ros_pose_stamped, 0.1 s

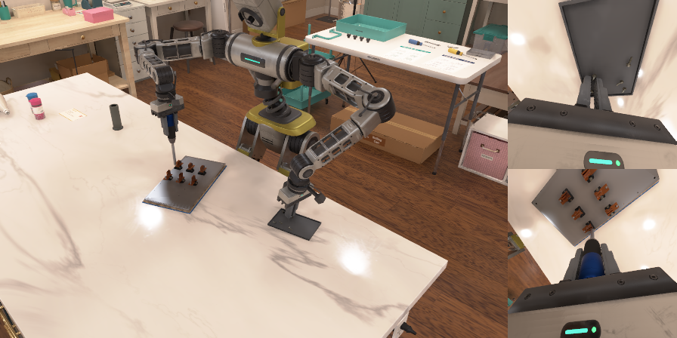R 403 -140 937, 0 2 -100, 100 -5 0, 31. L 330 364 777, -3 -20 -98, 99 -16 0, 8. Base. Camera 1246 1035 1683, -62 -56 -54, -67 74 0
right_pose: {position: {x: 0.4028, y: -0.1402, z: 0.9366}, orientation: {x: -0.724, y: -0.690, z: -0.009, w: 0.008}}
right_gripper: {position: 0.0310}
left_pose: {position: {x: 0.3298, y: 0.3643, z: 0.7768}, orientation: {x: 0.756, y: 0.646, z: -0.079, w: 0.065}}
left_gripper: {position: 0.0081}
base: {forward: 0.0000, left: 0.0000, turn_left: 0.000}

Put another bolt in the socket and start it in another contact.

right_pose: {position: {x: 0.4032, y: -0.1395, z: 0.9367}, orientation: {x: -0.724, y: -0.690, z: -0.009, w: 0.008}}
right_gripper: {position: 0.0000}
left_pose: {position: {x: 0.3298, y: 0.3639, z: 0.7759}, orientation: {x: 0.756, y: 0.646, z: -0.079, w: 0.066}}
left_gripper: {position: 0.0091}
base: {forward: 0.0000, left: -0.0001, turn_left: 0.000}
